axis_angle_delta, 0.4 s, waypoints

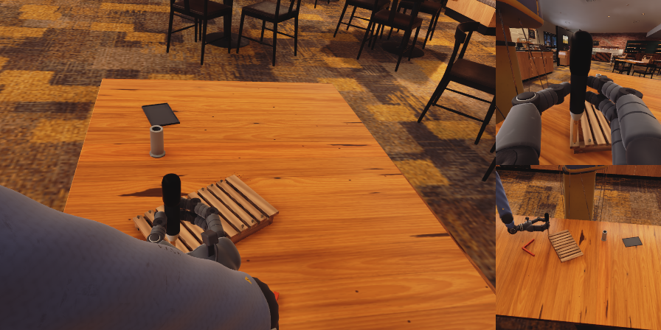R 475 -444 180, -6 100 -1, 100 6 1, 23, tips 0 -23 176, 15 22 178, -15 22 178. Base. Camera 274 -962 708, 46 67 -58, 86 -50 10

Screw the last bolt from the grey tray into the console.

position: 0.5 0.0 0.0; rotation: 0.71 -0.07 0.70 0.1; gripper: 0.8; thumb: 0.0 2.3 -1.0; index: 0.0 -1.8 -0.6; middle: 0.0 -1.9 -0.8
base: 0.0 0.0 0.0
